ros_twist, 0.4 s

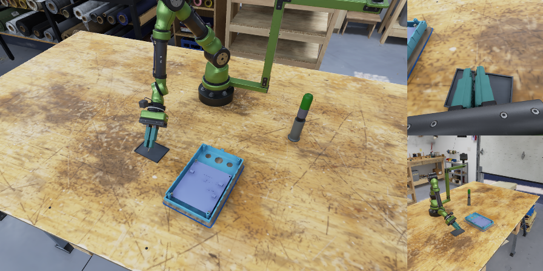R 427 -115 807, 80 13 -59, 16 -99 0, 8. Camera 924 304 1481, -65 -26 -72, -36 93 -2

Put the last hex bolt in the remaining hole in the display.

twist: {linear: {x: 0.004, y: 0.073, z: 0.059}, angular: {x: -0.18, y: 0.29, z: 0.86}}
gripper: {position: 0.006}
